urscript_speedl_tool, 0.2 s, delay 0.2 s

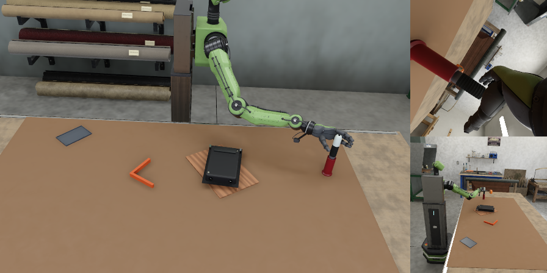R 635 1019 1310, 37 5 -93, 93 3 37, 96, tips 15 -12 123, 21 105 124, 4 106 125, -13 107 122. Base. Camera 1953, 3 60 80, 100 -4 0

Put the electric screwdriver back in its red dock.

speedl(in_tool([0.010, 0.054, -0.137, -0.33, -0.01, -0.01]), a=5)
rq_move(0)
set_thumb([0.000, 0.000, 0.000])
set_index([0.000, 0.000, 0.000])
set_middle([0.000, 0.000, 0.000])
set_ring([0.000, 0.000, 0.000])
set_base([0.000, 0.000, 0.00])
